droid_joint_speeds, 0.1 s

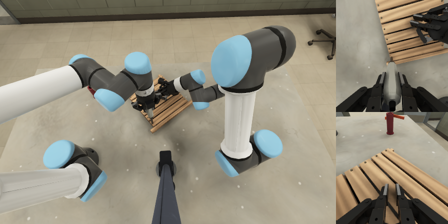R joints 20 30 134 193 47 129, 425 31 52, 11 77 -63, 99 -13 1, 15. L joints 42 -12 122 110 89 64, 251 66 205, 0 -1 -100, 38 -92 1, 27. Camera -97 -3 844, 45 -2 -89, -5 -100 0

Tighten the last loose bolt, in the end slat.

[0.00, 0.00, 0.00, 0.00, 0.00, 0.00, 0.82, 0.00, 0.00, 0.00, 0.00, 0.00, 0.00, 0.80]
